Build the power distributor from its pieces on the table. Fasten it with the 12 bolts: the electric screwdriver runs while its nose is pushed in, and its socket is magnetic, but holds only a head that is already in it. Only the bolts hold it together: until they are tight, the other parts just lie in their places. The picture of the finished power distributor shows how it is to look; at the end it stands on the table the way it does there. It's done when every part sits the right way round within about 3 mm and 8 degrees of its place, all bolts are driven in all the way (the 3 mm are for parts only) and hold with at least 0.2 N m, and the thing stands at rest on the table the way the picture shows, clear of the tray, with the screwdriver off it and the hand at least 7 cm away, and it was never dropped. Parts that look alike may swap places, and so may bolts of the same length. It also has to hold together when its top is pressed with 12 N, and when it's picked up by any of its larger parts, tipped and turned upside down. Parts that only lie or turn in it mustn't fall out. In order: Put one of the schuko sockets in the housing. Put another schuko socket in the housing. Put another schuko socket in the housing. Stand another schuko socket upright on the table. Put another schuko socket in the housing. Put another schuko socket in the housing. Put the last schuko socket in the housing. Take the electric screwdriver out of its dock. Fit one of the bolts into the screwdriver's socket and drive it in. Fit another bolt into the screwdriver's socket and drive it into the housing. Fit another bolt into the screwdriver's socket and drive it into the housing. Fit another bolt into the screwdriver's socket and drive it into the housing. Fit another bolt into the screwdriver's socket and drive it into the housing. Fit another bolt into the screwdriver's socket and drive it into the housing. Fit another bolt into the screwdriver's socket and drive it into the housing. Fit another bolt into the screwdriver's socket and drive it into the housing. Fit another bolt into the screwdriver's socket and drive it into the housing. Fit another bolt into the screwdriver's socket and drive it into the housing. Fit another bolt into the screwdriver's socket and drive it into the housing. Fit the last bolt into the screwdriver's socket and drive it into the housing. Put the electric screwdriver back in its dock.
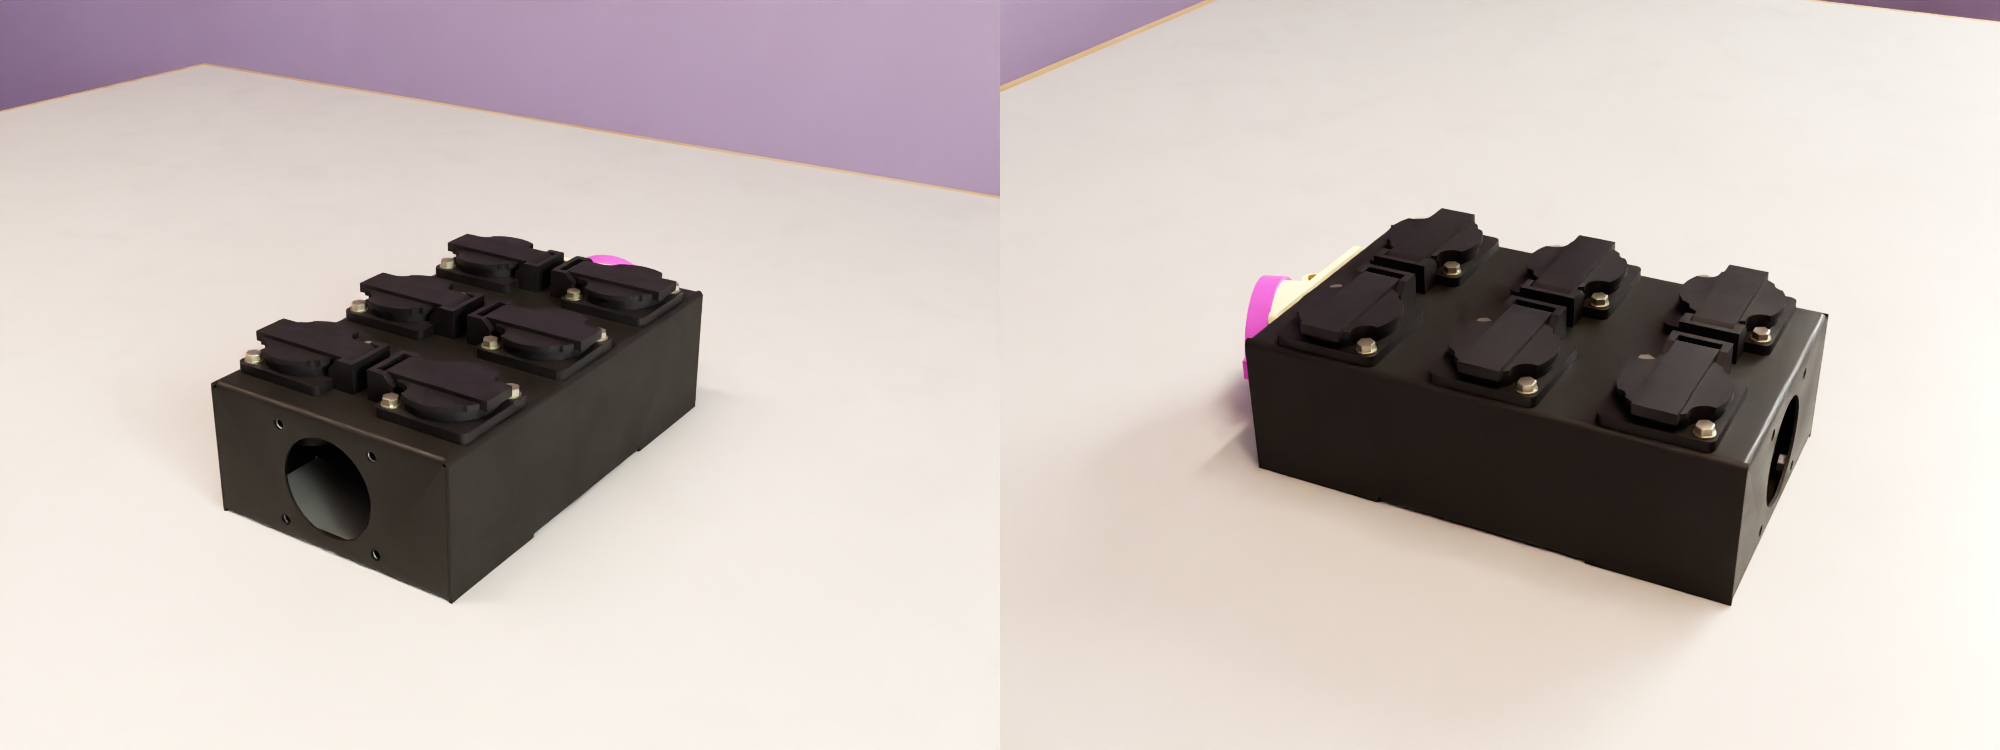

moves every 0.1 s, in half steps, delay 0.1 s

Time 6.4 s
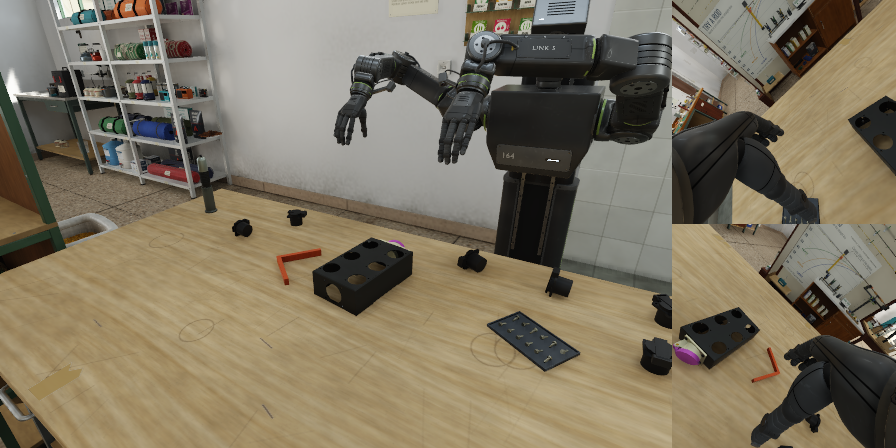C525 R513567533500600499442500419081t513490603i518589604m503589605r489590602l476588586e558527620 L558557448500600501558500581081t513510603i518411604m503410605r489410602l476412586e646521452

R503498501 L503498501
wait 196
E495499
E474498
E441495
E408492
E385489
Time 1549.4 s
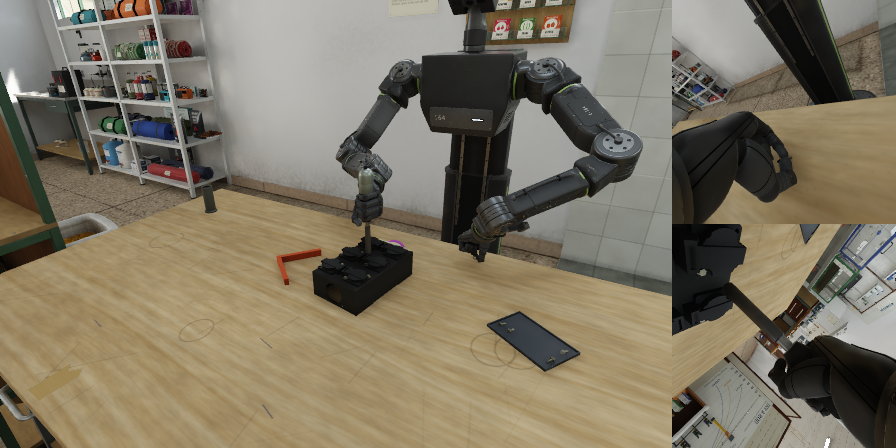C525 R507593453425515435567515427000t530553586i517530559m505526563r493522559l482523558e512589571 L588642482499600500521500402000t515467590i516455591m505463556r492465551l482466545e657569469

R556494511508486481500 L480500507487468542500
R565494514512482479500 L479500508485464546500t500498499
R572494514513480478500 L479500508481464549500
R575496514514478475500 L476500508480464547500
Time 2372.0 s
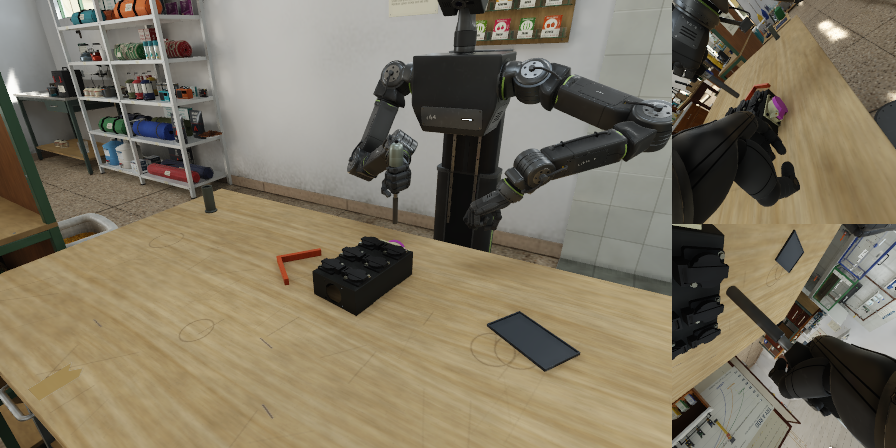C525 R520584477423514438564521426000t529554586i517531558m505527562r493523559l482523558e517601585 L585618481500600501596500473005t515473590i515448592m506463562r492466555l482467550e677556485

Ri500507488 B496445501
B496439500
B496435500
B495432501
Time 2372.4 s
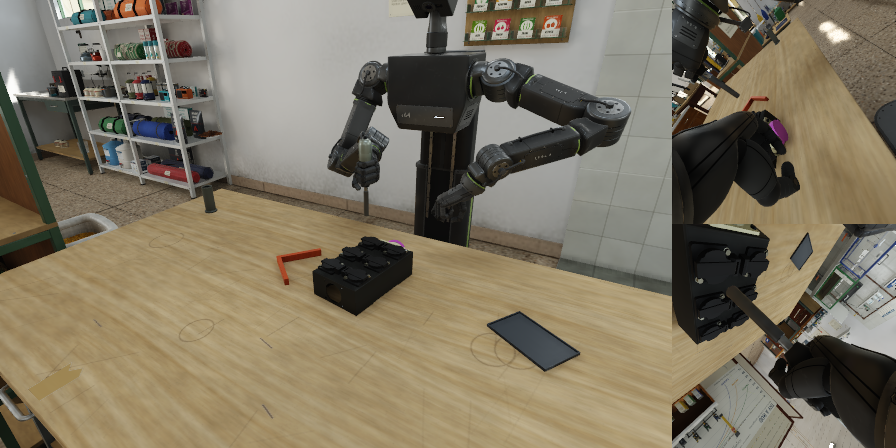C525 R501584493423514438564521426000t529554586i517531558m505527561r493523559l482523558e498601601 L566618497500600501596500473005t515473590i515448592m506463562r492466555l482467550e658556502

B495430501
B495429500
B495429500
B495431500
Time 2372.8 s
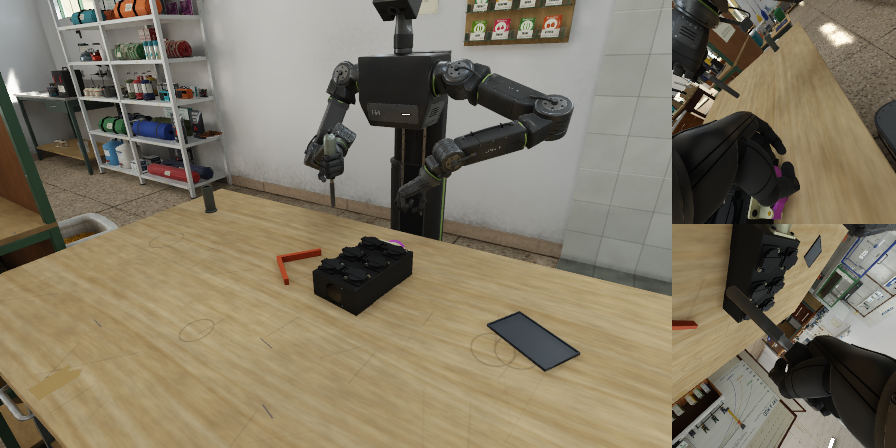C525 R476585515423514438564521426000t529554586i517531558m505527561r493523559l482523558e476601620 L540618519500600501596500473005t515473590i515448592m506463562r492466555l482467550e635556521

B495435501
Rm499513488 B496439501
B496445500
B496452500
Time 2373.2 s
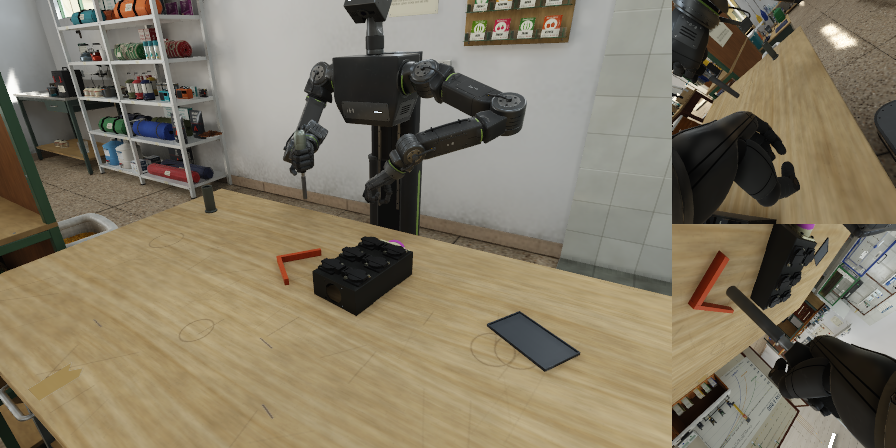C525 R459584530423514438564521426000t529554586i517531558m504527562r493523559l482523558e456601637 L523618534500600501596500473005t515473590i515448592m506463562r492466555l482467550e616556538

B497459500
B498467500
B499477500
B499486500
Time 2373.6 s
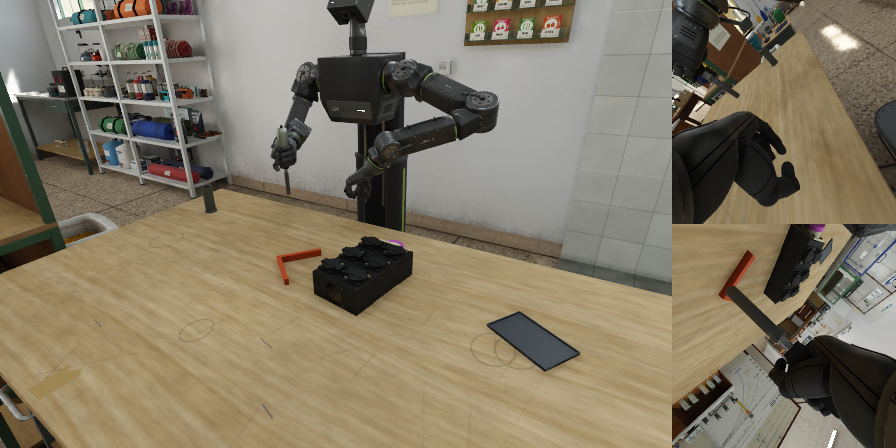C525 R447584540423514437564521426000t529554586i517531558m504527562r493523559l482523558e445601647 L511618544500600501596500473005t515473590i515448592m506463562r492466555l482467550e605556548

hold
hold
hold
hold
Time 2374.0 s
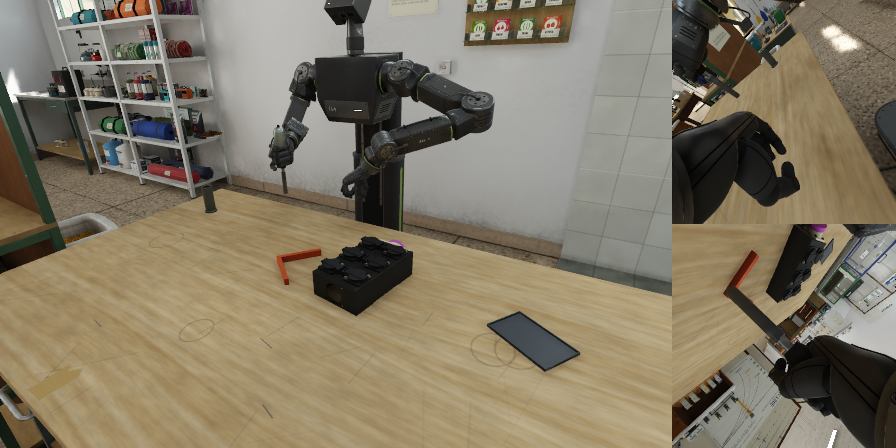C525 R447584540423514438564521426000t529554586i517531558m504527562r493523559l482523558e444601647 L511618544500600501596500473005t515473590i515448592m506463562r492466555l482467550e604556549

Rm500513487
hold
hold
hold
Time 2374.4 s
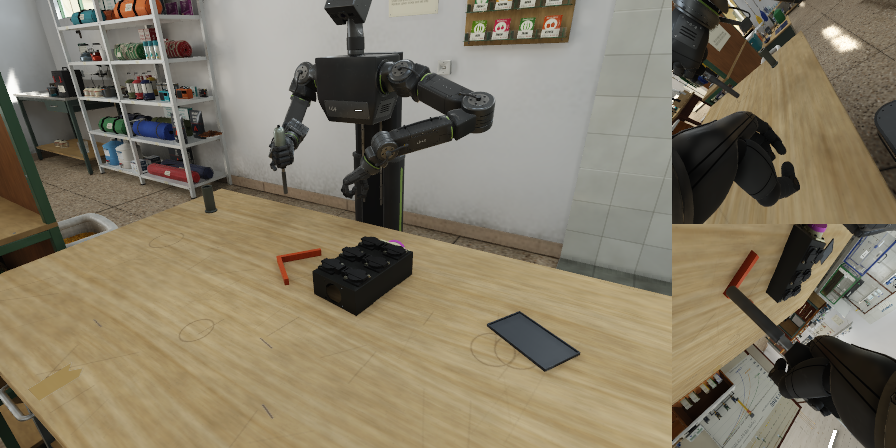C525 R447584540423514438564521426000t529554586i517531558m505527561r493523559l482523558e444601648 L511618544500600501596500473005t515473590i515448592m506463562r492466555l482467550e604556549

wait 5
Rr499514486
hold
hold
hold
Rm500512487
hold
Rr498514486
hold
R498498507
R484498519500502500500
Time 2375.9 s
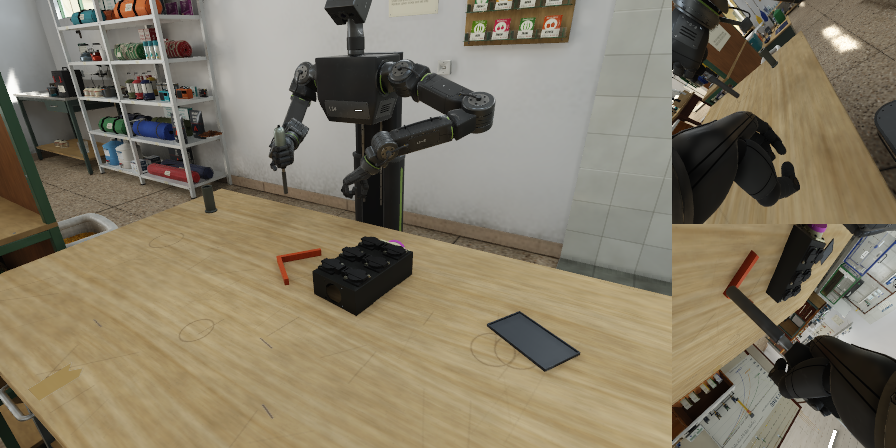C525 R447584540423514438564521426000t529554586i517531558m505527561r493523558l482523558e444601648 L511618544500600501596500473005t515473590i515448592m506463562r492466555l482467550e604556549

R466500535500504500500
R443502557500508500500
R423502574500512497500
R411502585502514499500
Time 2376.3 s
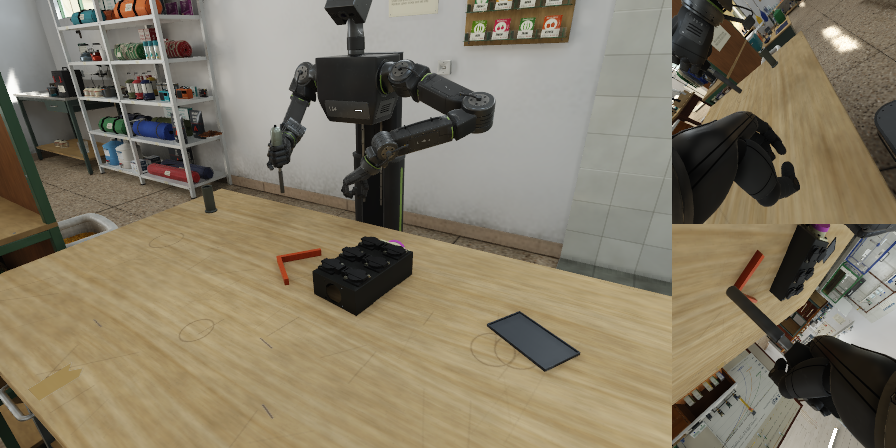C525 R441585546422514440562521424000t529554586i517531558m505527561r493523558l482523558e439602656 L511618544500600501596500473005t515473590i515448592m506463562r492466555l482467550e604556549

R405502590500514500500
R403502591500514500500
R403502591500516500500
R403502591500516500500
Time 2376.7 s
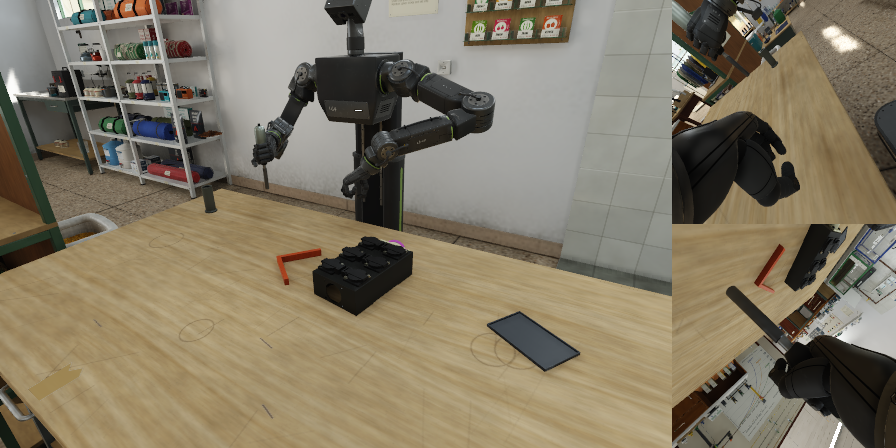C525 R425586561417514445556521420000t529554586i517531558m505527561r493523558l482523558e432599672 L511618544500600501596500473005t515473590i515448592m506463562r492466555l482467550e604556549

R402504592500516500500
R403506591500516500500r498514486
R405506590500516500500m499513487
R405504590502516499500
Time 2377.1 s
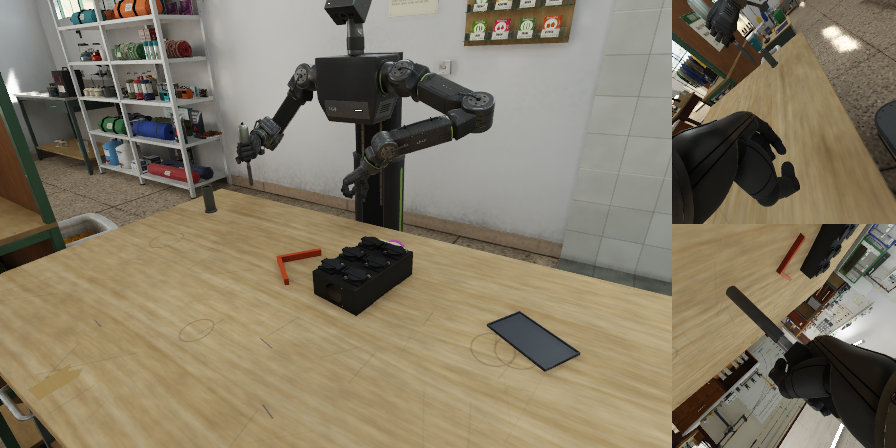C525 R408587576413514453550521416000t529554586i517531558m505527561r493523558l482523558e426592689 L511618544500600501596500473005t515473590i515448592m506463562r492466555l482467550e604556549

R402502590503514500500
R403500591500514500500
R403498591500516500500e496446580
R408500590500516500500
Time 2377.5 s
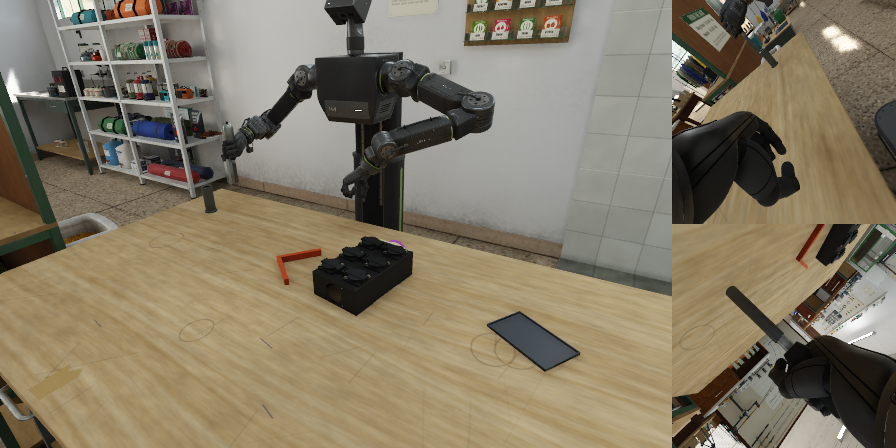C525 R392588591410514459543521412000t529554586i517531558m504527561r493523558l482523558e424582704 L511618544500600501596500473005t515473590i515448592m506463562r492466555l482467550e604556549

R411500585501516502500
R423502571501514502500
R440502554
R465500533
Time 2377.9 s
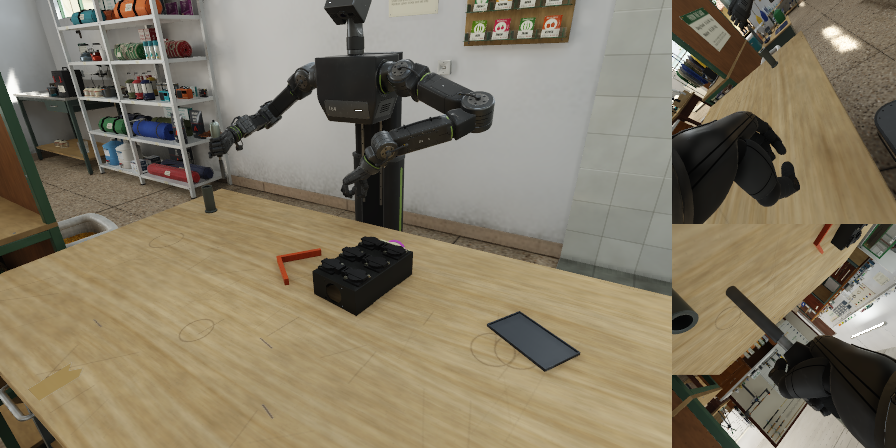C525 R378588604407514466536521409000t529554586i517531558m504527561r493523558l482523558e424575713 L511618544500600501596500473005t515473590i515448592m506463562r492466555l482467550e603556549

R483500517502504499500
hold
hold
R501496502500502500500
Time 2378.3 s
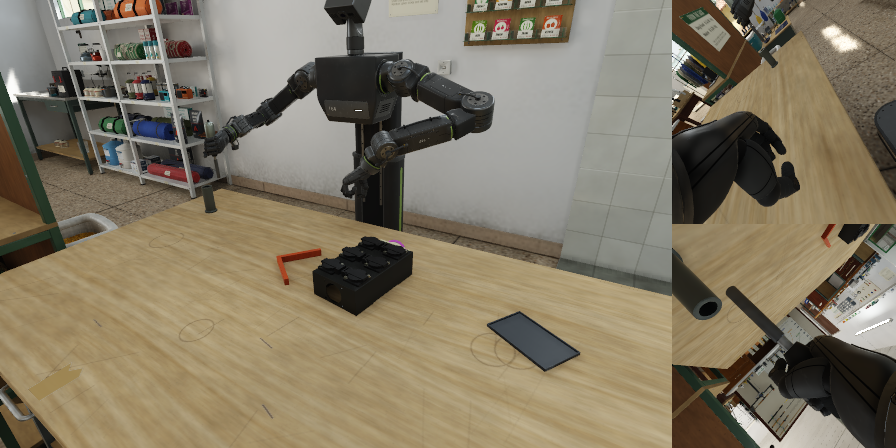C525 R374589607406514468534521409000t529554586i517531558m504527561r493523558l482523558e424574714 L511618544500600501596500473005t515473590i515448592m506463562r492466555l482467550e603556549

hold
Rl499511480
hold
Rm500513487
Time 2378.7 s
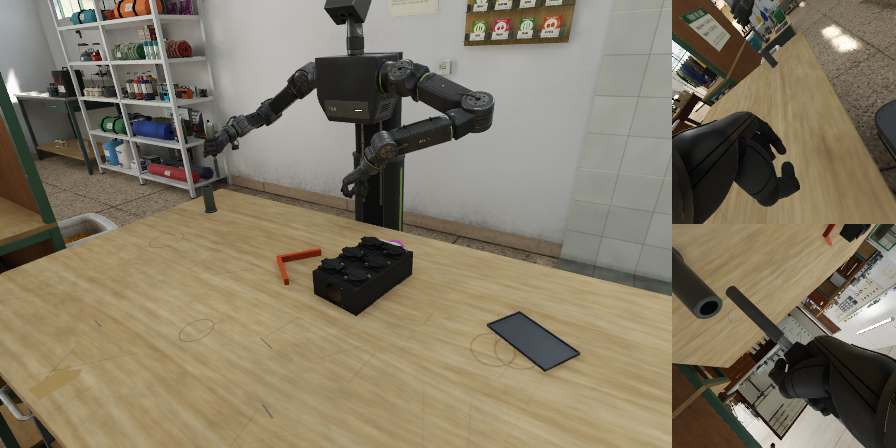C525 R374588607406514469534521408000t529554586i517531558m505527561r493523559l482523558e425574714 L511618544500600501596500473005t515473590i515448592m506463562r492466555l482467550e603556549

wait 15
Ri500507489
hold
hold
Rr498514487
hold
hold
hold
hold
hold
hold
hold
hold
hold
hold
R497500500
R478502494r499514486
R458506486
R440510479499498498500
R439518478
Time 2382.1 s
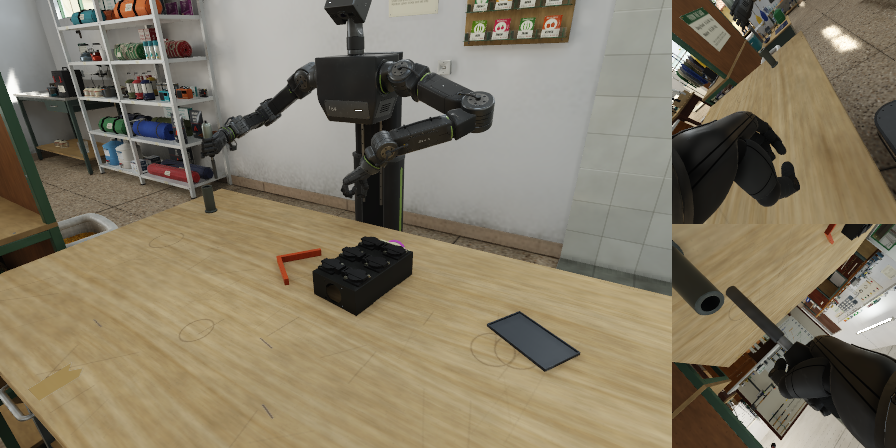C525 R369589605406514469534521408000t529554586i517531558m505527561r493523558l482523558e422574711 L511618544500600501596500473005t515473590i515448592m506463562r492466555l482467550e603556549

R458534486
R481550494
R496566501
R501572502
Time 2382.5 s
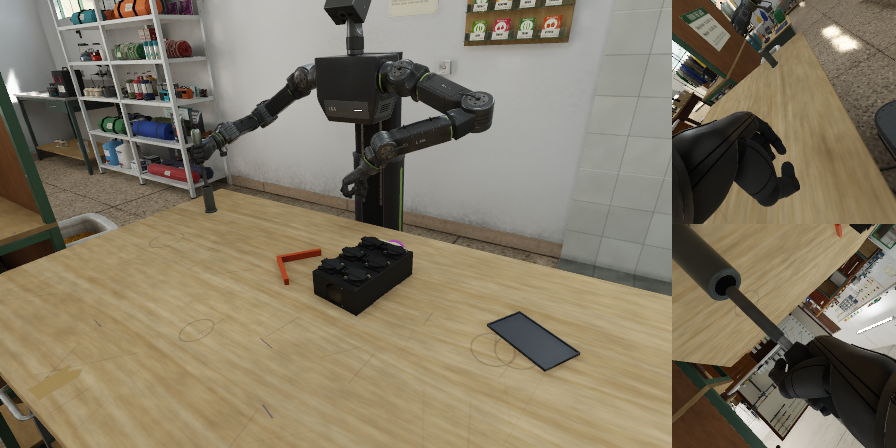C525 R362598603406514468535521408000t529554586i517531558m505527561r493523558l482523558e422578707 L511618544500600501596500473005t515473590i515448592m506463562r492466555l482467550e603556549

R501576502
R501574502r498514486
R502568503
R504554502
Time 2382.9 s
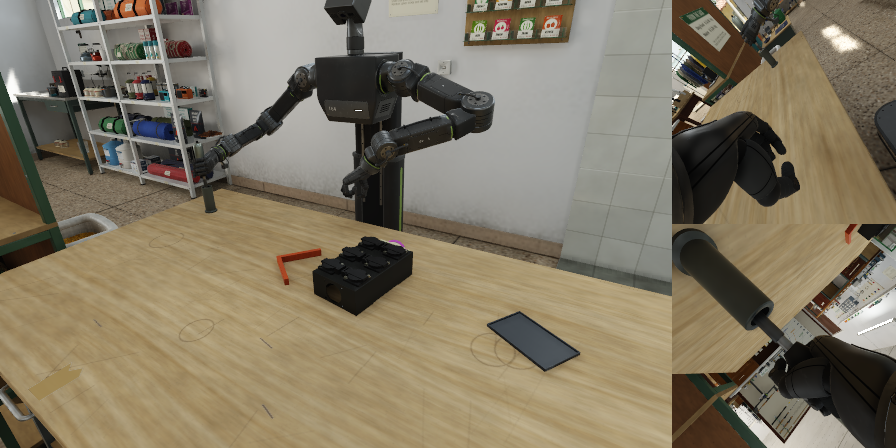C525 R362609603406514468535521409000t529554586i517531558m505527561r493523558l482523558e427586704 L511618544500600501596500473005t515473590i515448592m506463562r492466555l482467550e603556549

R504532502
R504514502
hold
hold
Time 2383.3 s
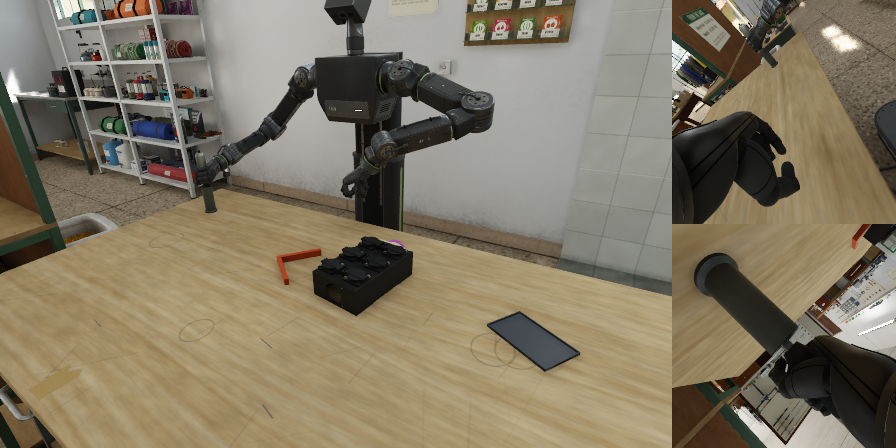C525 R362615603406514468535521409000t529554586i517531558m505527561r493523558l482523558e429588702 L511618544500600501596500473005t515473590i515448592m506463562r492466555l482467550e603556549

hold
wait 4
R501500502
R501504502m500513488
R501508502i500507488
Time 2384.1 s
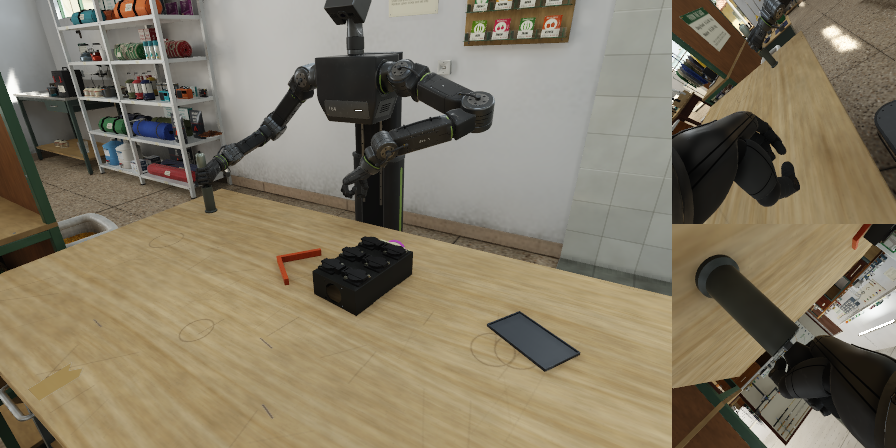C525 R362615603406514468535521409000t529554586i517531558m505527561r493523558l482523558e429588702 L511618544500600501596500473005t515473590i515448592m506463562r492466555l482467550e603556549

R501510502r498514487
R503510500
R503510500
R503510500
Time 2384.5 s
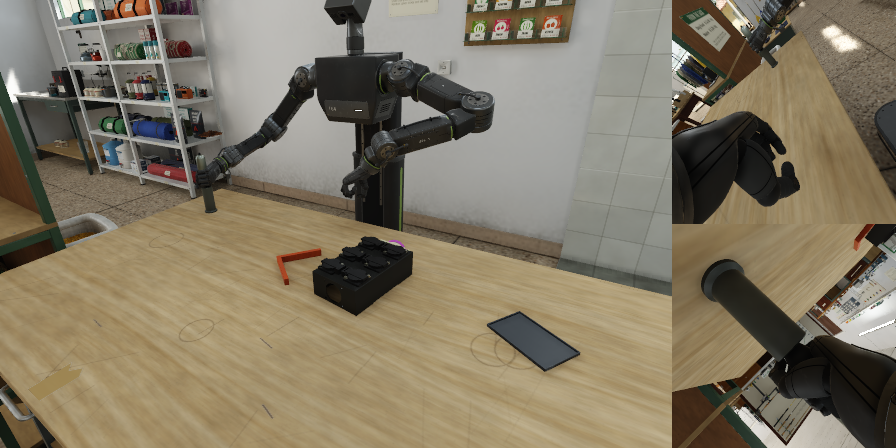C525 R362618603406514468535521409000t529554586i517531558m505527561r493523559l482523558e430590702 L511618544500600501596500473005t515473590i515448592m506463562r492466555l482467550e603556549

R502508503
R502508503
R501508502
R501508502r498514486
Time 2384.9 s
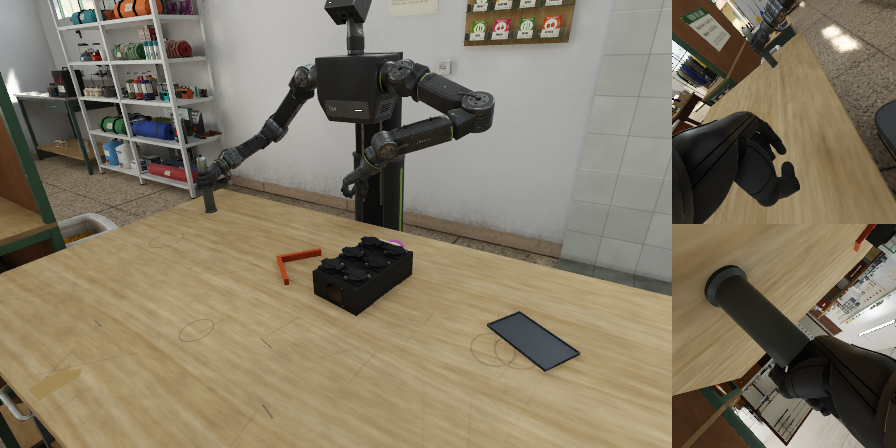C525 R363619603406514468535521409000t529554586i517531558m505527561r493523559l482523558e431591701 L511618544500600501596500473005t515473590i515448592m506463562r492466555l482467550e603556549

R500498503
Rm499512487
hold
hold
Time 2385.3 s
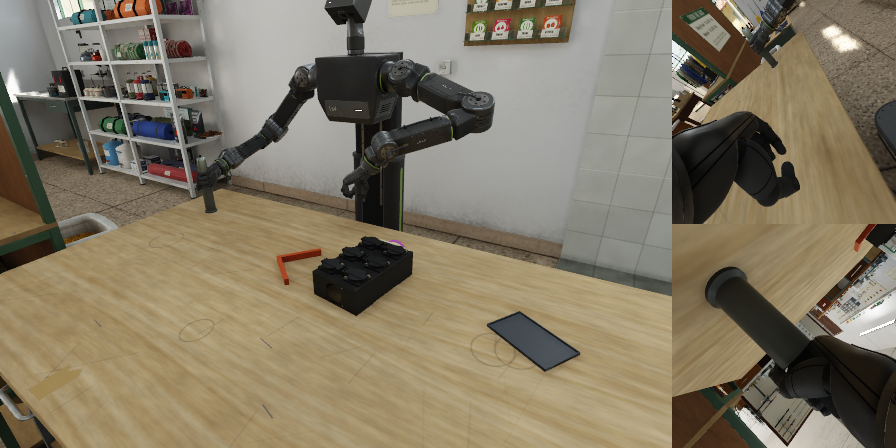C525 R363619603406515468535521409000t529554586i516531558m504527561r493523558l482523558e431590701 L511618544500600501596500473005t515473590i515448592m506463562r492466555l482467550e603556548

hold
Ri501507488
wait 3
Rt499501500i500502498m500504496r499505494l500505491
Rt499494506i500498508m500504500r499505495
Rt498479516i501508533m500510520r499504507l500503496
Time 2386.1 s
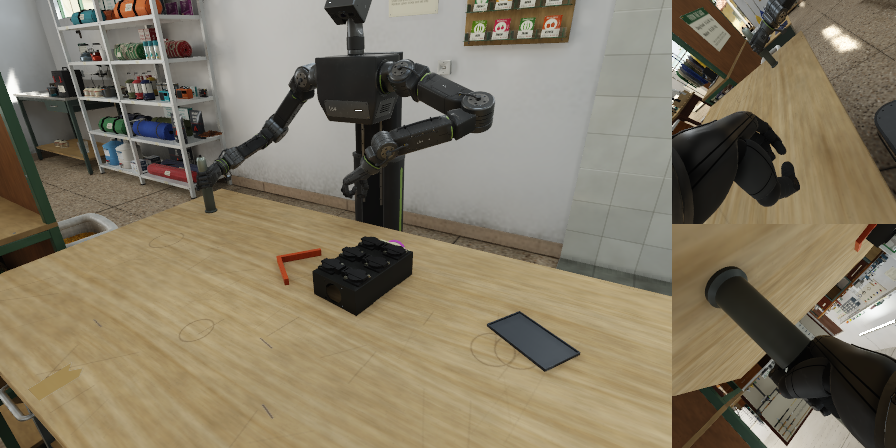C525 R363619603406514468535521408000t529553586i517531560m504527563r492524560l481524559e431591701 L511618544500600501596500473005t515473590i515448592m506463562r492466555l482467550e603556549

R498498501t491455519i502534546m499529537r498522534l499507515
Rt487451513i502557536m499554539r497548542l497531531
Rt489462504i503549514r497555532l494556525
Rt490476497i499524500m500534506r499541510l497552510
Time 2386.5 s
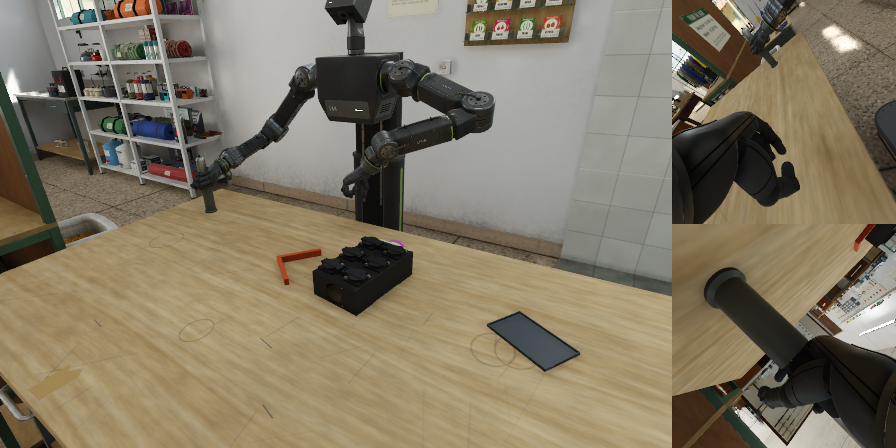C525 R363619603406515468535521408049t520507607i519572608m503565604r490554600l481542586e431590701 L511618544500600501596500473005t515473590i515448592m506463562r492466555l482467550e603556548

Rt494487496i499510497m500515499r501519500l497533495
Rm500508499r501511498l501511496
Rt499496499r500508499
Rm500502500l500502499
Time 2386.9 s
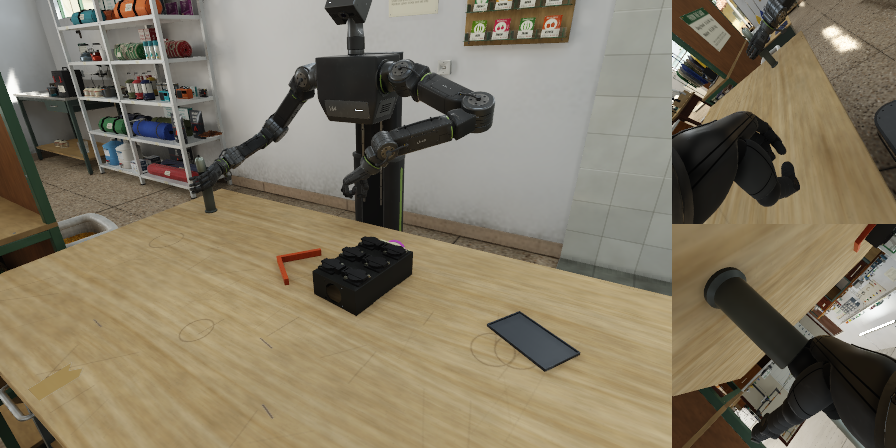C525 R363619603406515468535521409081t513491603i518589604m503588605r490586603l477586587e431590701 L511618544500600501596500473005t515473590i515448592m506463562r492466555l482467550e603556548

hold
R500500503
R510498507
R525496511
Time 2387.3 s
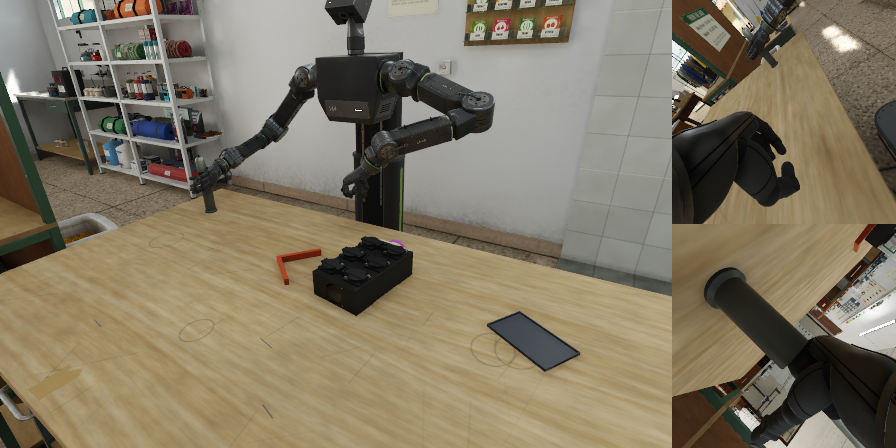C525 R364619603406515468535521409081t513489603i518589604m503590605r490590602l477587586e431590702 L511618544500600501596500473005t515473590i515448592m506463562r492466555l482467550e603556548

R546492518
R568488525
R587486530
R599484534
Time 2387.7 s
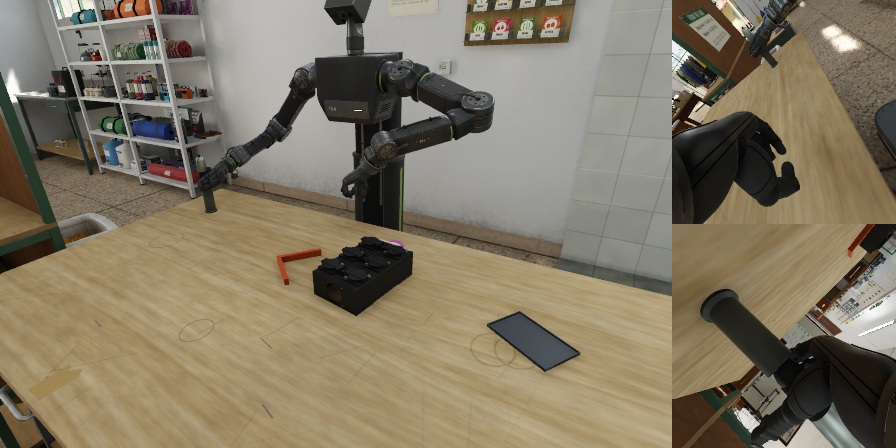C525 R375617607407515468535521409081t513489603i518589604m503590605r490590602l477588586e437591707 L511618544500600501596500473005t515473590i515448592m506463562r492466555l482467550e603556549

R594486533
R580486528
R551490519
R527494510
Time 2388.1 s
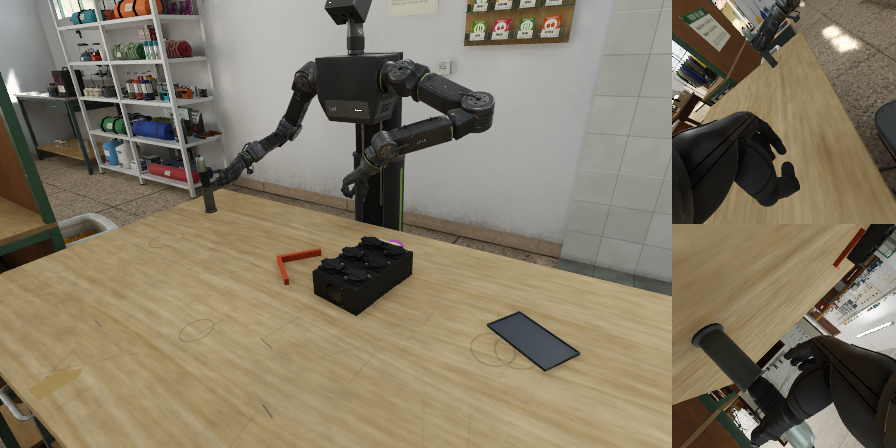C525 R388615612407515468535521409081t513489603i518589604m503590605r490590602l477588586e448592714 L511618544500600501596500473005t515473590i515448592m506463562r492466555l482467550e603556548

hold
hold
hold
hold
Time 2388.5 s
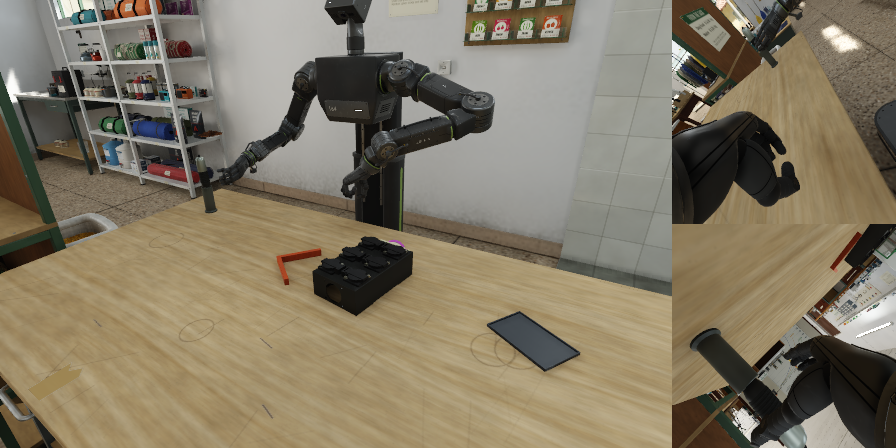C525 R388615612406515468535521409081t513489603i518589604m503590605r490590602l477588586e449593715 L511618544500600501596500473005t515473590i515448592m506463562r492466555l482467550e603556548

hold
hold
hold
hold
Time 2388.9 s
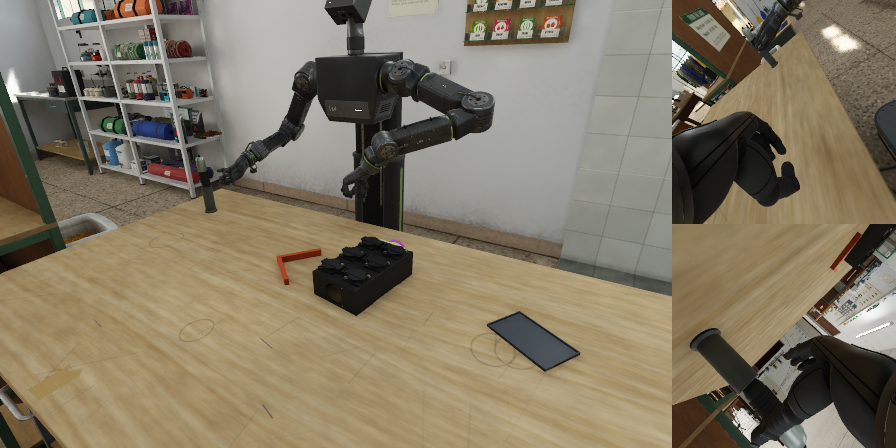C525 R388615612406515468535521409081t513489603i518589604m503590605r490590602l477588586e449593715 L511618544500600501596500473005t515473590i515448592m506463562r492466555l482467550e603556548

hold
hold
hold
hold
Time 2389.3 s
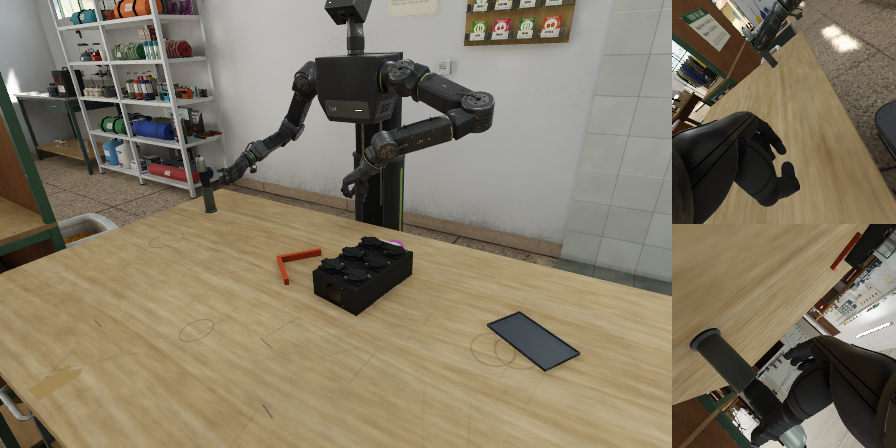C525 R388615612406515468535521409081t513489603i518589604m503590605r490590602l477588586e449593715 L511618544500600501596500473005t515473590i515448592m506463562r492466555l482467550e603556548

done
